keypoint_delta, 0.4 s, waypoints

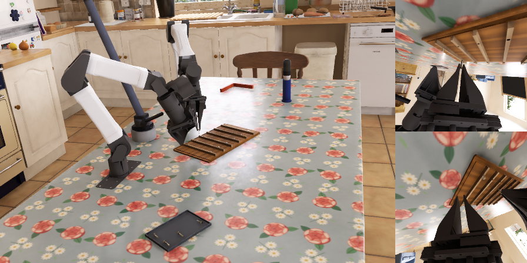R -102 560 1288, 39 89 23, 7 -28 96, 12. L -39 562 1408, 11 70 -70, 99 1 17, 6. Camera 1389, -3 38 92, 100 7 0

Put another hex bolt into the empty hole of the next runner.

R493508529516494461533494467 L491514501496498498505499499
